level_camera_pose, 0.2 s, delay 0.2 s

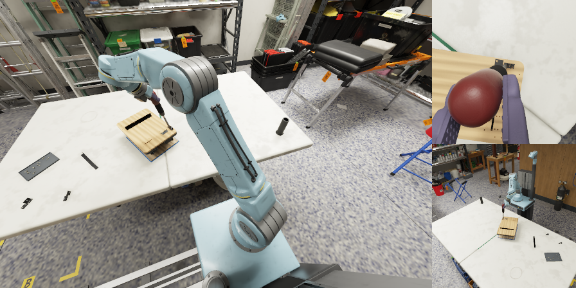R -266 379 558, 30 84 45, 92 -12 -38, 34. Base. Camera 673, 0 78 62, 100 0 0
R433595390530584545592488462034 B500500500

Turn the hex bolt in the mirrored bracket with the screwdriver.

R433595389530585544592487463025
